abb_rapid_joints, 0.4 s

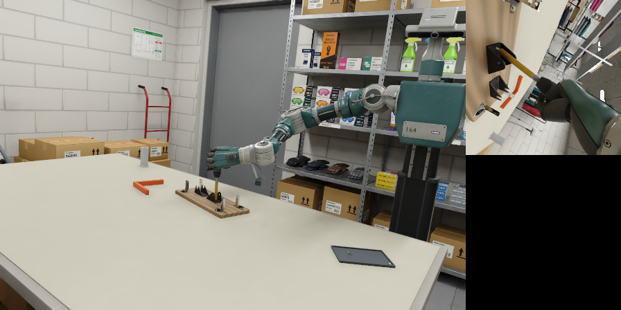R joints 9 69 -29 93 -14 -72 20, 470 -632 145, -16 -96 -24, 99 -15 -6, 0, tips 35 65 102, 20 39 66, 6 37 66, -10 34 62, -22 32 59. Torso joints 701. Base. Camera 1482 225 420, -79 -58 -18, -60 79 9
MoveAbsJ [9.1,69.4,-29.3,92.5,-13.9,-71.6,19.9], vmax, fine, tool0;
g_MoveTo 0.0;
Set_thumb [35.0,64.7,102.2];
Set_index [20.0,38.8,66.3];
Set_middle [5.7,37.5,66.3];
Set_ring [-9.6,33.9,61.9];
Set_little [-22.3,32.4,58.8];
Set_torso [700.8];
Set_base [0.0,0.0,0.0];

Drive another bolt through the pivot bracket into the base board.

MoveAbsJ [10.3,68.5,-30.1,92.7,-15.3,-73.1,17.8], vmax, fine, tool0;
g_MoveTo 0.4;
Set_thumb [33.9,64.7,101.9];
Set_index [21.0,46.8,57.3];
Set_middle [5.2,45.2,59.7];
Set_ring [-9.6,41.9,54.9];
Set_little [-21.8,40.2,48.8];
